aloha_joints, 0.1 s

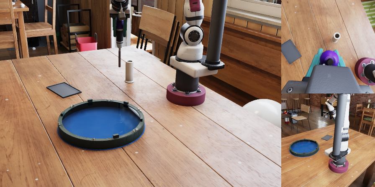R joints 22 0 119 -50 77 84, 225 -208 262, -18 -40 -90, -91 41 0, 30. Camera 787 1018 585, -44 -80 -41, -88 47 3
[0.393, 0.006, 2.071, -0.879, 1.338, 1.465, 0.38]

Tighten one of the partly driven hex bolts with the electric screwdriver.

[0.241, 0.042, 2.074, -0.864, 1.303, 1.513, 0.00]
